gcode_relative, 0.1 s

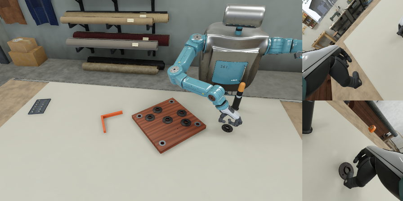R 580 -38 788, 0 -1 -100, 26 97 -1, 21, tips 16 22 106, 17 71 107, 6 44 74. L 517 285 988, 1 0 -100, -100 9 -1, 23, tips 17 -20 107, 17 -73 108, 6 -43 74. Base. Camera 1351 -308 1550, -76 -16 -63, -18 98 -3

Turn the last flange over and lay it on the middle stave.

T1 G91 G1 X-0.1 Y-0.2 Z-0.7 A0.0 B0.0 C0.0 S0.0
T1 M100 (thumb) 0.9 2.4 -0.5
T1 M100 (index) 1.2 -1.8 0.1
T2 G91 G1 X0.0 Y0.0 Z0.0 A0.0 B0.0 C0.0 S23.2
